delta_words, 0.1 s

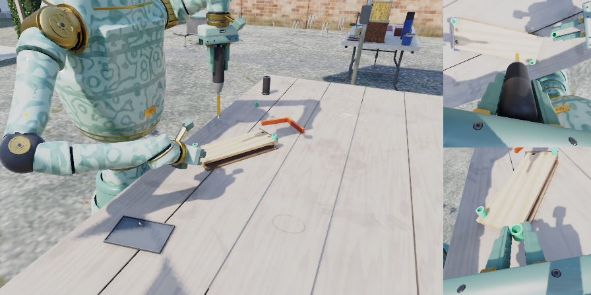R -70 488 856, 42 47 78, 88 0 -47, 18. L -10 251 968, 0 100 1, -87 0 -49, 36. Base. Camera 577, 0 48 88, 100 0 0

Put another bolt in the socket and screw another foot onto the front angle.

R left 3 down 11 away 4 tipaway 0 close 3 L left 10 down 18 near 7 tipaway 0 close 11 B500500500
